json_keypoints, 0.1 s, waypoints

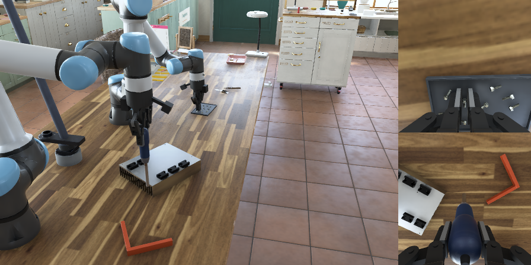R 424 -226 280, 0 -1 -100, 0 -100 1, 34. L 402 608 29, 5 0 -100, 18 98 0, 6. Camera 802 -1122 781, -20 87 -46, 97 22 0
{"right": {"points": [423.9, -224.9, 399.8, 424.3, -199.2, 279.5, 424.4, -253.3, 280.2]}, "left": {"points": [396.2, 608.6, 149.1, 404.4, 621.1, 29.3, 399.8, 595.0, 29.2]}}

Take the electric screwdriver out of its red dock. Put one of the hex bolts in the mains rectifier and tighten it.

{"right": {"points": [425.6, -224.2, 400.7, 424.5, -204.1, 280.4, 424.6, -248.3, 281.1]}, "left": {"points": [396.9, 607.8, 156.8, 405.2, 620.6, 37.0, 400.7, 594.1, 36.9]}}
